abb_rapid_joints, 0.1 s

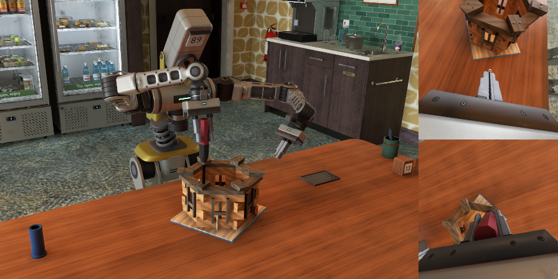R joints 117 32 -95 81 -83 93 -124, 538 -167 344, 30 -4 -95, -14 -99 0, 30. L joints 77 69 -79 100 121 -67 -62, 442 225 171, 5 -66 -75, -100 -8 0, 2. Torso joints 361. Base. Camera 1688 -857 827, -80 49 -34, 52 85 1
T_ROB_R: MoveAbsJ [117.3,32.0,-95.4,81.3,-83.1,92.9,-123.6], vmax, fine, tool0;
T_ROB_R: g_MoveTo 29.6;
T_ROB_L: MoveAbsJ [77.3,68.7,-78.9,100.0,120.8,-67.5,-62.0], vmax, fine, tool0;
T_ROB_L: g_MoveTo 1.6;
Set_torso [360.8];
Set_base [0.0,0.0,0.0];

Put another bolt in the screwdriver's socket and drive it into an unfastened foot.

T_ROB_R: MoveAbsJ [116.9,32.1,-95.6,81.6,-83.2,92.5,-123.5], vmax, fine, tool0;
T_ROB_R: g_MoveTo 0.0;
T_ROB_L: MoveAbsJ [77.3,68.5,-79.0,99.8,120.8,-67.6,-62.0], vmax, fine, tool0;
T_ROB_L: g_MoveTo 0.0;
